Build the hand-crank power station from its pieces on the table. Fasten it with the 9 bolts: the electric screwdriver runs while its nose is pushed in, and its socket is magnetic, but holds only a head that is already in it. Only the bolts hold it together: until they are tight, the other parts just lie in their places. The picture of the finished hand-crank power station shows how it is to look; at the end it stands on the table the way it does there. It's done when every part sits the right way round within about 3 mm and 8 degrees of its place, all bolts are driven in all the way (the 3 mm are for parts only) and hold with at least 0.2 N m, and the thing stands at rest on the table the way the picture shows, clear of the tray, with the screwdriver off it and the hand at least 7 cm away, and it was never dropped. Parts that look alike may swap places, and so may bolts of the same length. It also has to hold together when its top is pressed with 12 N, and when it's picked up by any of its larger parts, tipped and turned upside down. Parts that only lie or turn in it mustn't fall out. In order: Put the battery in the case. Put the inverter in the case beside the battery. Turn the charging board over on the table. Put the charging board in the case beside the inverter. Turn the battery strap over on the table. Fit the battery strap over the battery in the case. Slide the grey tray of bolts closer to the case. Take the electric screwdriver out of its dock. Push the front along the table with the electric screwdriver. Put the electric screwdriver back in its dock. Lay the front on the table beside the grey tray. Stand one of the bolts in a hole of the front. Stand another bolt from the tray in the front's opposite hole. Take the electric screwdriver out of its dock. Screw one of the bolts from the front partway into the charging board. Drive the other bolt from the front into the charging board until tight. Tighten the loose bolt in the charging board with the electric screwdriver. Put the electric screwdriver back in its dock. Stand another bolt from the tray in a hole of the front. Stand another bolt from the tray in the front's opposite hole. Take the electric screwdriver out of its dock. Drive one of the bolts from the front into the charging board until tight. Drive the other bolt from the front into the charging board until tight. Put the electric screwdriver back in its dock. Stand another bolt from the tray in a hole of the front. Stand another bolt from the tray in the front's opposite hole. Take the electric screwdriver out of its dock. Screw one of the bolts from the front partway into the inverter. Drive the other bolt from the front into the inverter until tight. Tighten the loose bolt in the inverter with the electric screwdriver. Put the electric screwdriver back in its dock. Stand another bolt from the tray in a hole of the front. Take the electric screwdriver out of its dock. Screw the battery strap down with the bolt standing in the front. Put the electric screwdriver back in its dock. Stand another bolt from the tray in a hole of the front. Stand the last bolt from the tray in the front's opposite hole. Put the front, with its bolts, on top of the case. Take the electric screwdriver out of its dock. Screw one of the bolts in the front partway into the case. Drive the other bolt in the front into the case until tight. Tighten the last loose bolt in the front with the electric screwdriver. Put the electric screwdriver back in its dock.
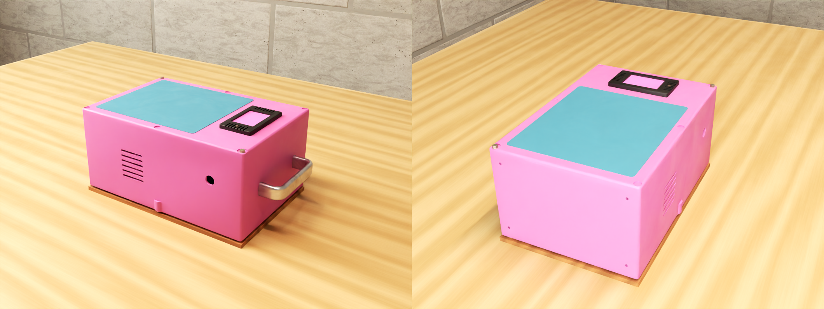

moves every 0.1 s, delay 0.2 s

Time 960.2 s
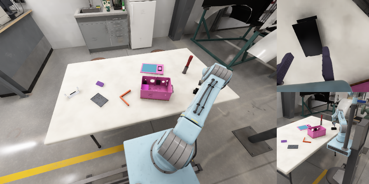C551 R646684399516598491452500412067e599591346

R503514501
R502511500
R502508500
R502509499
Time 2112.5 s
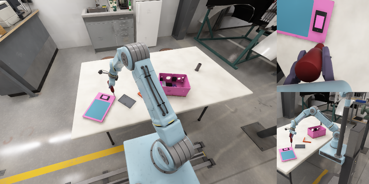C551 R440657396459591496479496598034e497560344

R496500498500482499500
R496500496500482500500e502510508
R497499495499481500500
R500500496499482499500
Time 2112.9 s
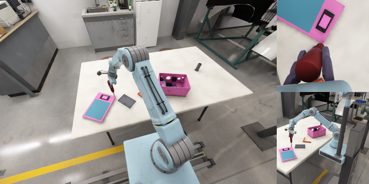C551 R438657395464592484453497588034e497565348

R500500498500484499500
R500500499500490500500
R499500501500498500500
R500500502500508500500
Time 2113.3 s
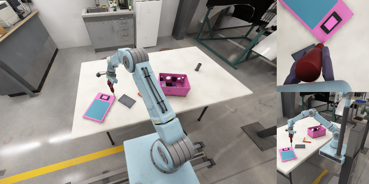C551 R438657394469592476434498575034e497569350

R500499503500516501500
R501499503501519501500
R502500502501519501500
R503500501501518500500
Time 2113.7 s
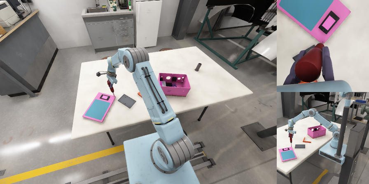C551 R438657395464592482450497586034e497566348

R505499501500518500500
R504499502500519501500
R503499504500519501500
R502500503500518500500
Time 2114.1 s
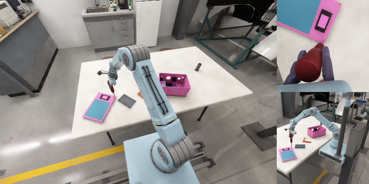C551 R440657396459591495479496598034e497561345

R501499502501518500500
R502499500501518501500
R503499500501518501500
R505499501500519501500
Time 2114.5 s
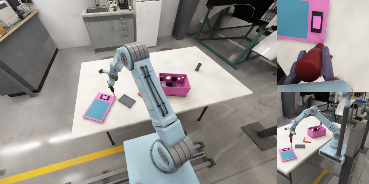C551 R441657396459591506503495600034e496558341

R504499501500517500500
R502500501500510500500
R500500500
hold
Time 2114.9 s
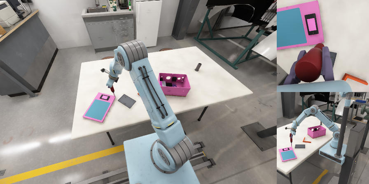C551 R442657397461591515525495597034e494555338

hold
hold
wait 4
R500498500
R500497500
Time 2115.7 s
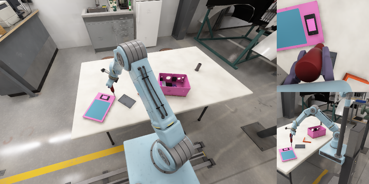C551 R442657397461591515525495597034e493555338

R500496500
R500496500
R500494500
R500492499
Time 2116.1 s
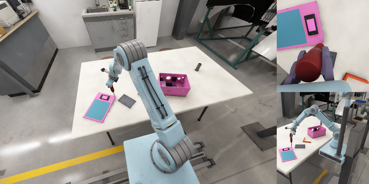C551 R442656397461591515525495597034e494555337

R500491499
R500490499
R500488500
R502488500
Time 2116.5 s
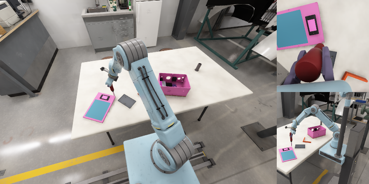C551 R442652396461591515525495597034e494553335

R506490498
R508493497
hold
hold
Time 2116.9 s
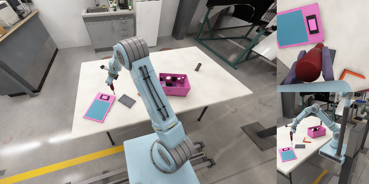C551 R444648396460591515525495597034e495550334

hold
R501499500
R501499500
hold
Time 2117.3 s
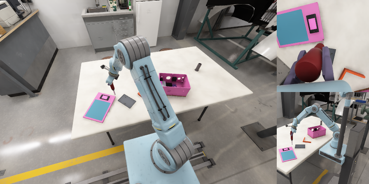C551 R444648396461591515525495597034e495550333

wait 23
R501502500
R502507500
R502510500
R502510500
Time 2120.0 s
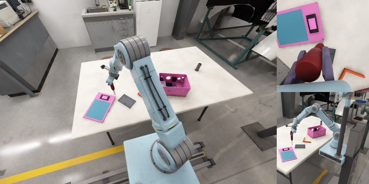C551 R444649396461591515525495597034e496550334

R501506500501500501500
hold
hold
hold
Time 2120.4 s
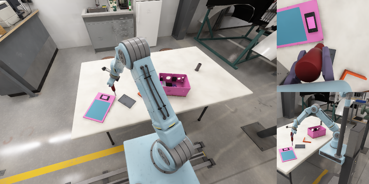C551 R445653396460590516526494597034e496552336

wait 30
R499500500
R496502501
R494503501
R493502501
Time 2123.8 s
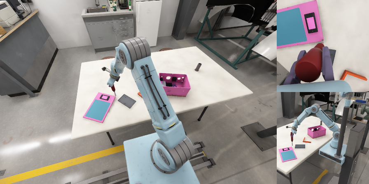C551 R444653396460590516525494597034e496552336

R495501501
R498502501
R500502500
hold
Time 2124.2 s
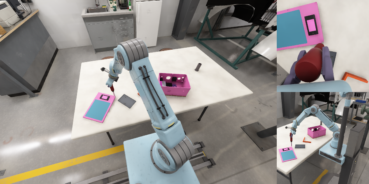C551 R442654397460590516526494597034e494554337

hold
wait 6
R500500500
hold
R500501500
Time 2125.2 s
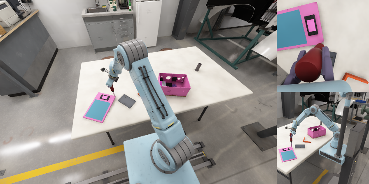C551 R442655397460590516525494597034e494554337

R501501500
R501501500
R500501500
R500501499499499500500
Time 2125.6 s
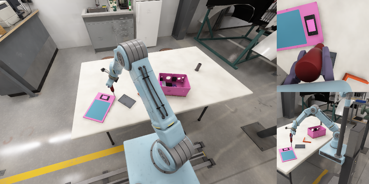C551 R442656397460590516525494597034e494554337

R498501500499493499500
R497501501500486499500e507507511
R496500500500482500500
R497499498500481500500
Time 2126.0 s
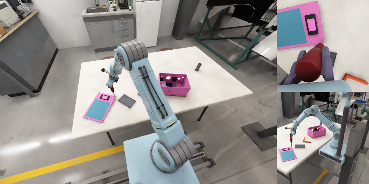C551 R441656397460591512518495598034e495556340

R498499496500482499500
R499499497500482499500
R500499499499481500500
R499500500499482500500
